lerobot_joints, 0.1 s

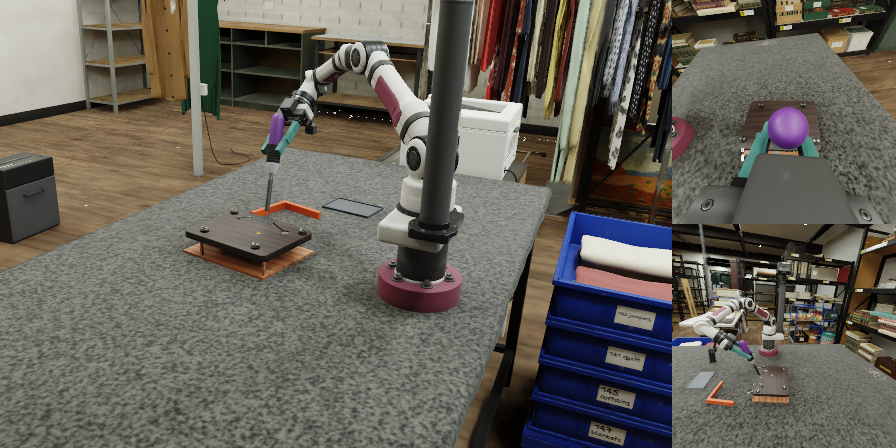R joints 40 53 61 -2 127 -166, 419 -135 219, 6 82 -56, 97 -17 -15, 32. Camera -286 1144 587, 36 -86 -36, -92 -40 4
{"j1.pos": 39.6, "j2.pos": 53.3, "j3.pos": 61.2, "j4.pos": -1.8, "j5.pos": 127.2, "j6.pos": -166.1, "grip.pos": 40}

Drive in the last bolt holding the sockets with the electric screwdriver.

{"j1.pos": 40.1, "j2.pos": 54.6, "j3.pos": 60.6, "j4.pos": -2.2, "j5.pos": 128.6, "j6.pos": -167.1, "grip.pos": 0}
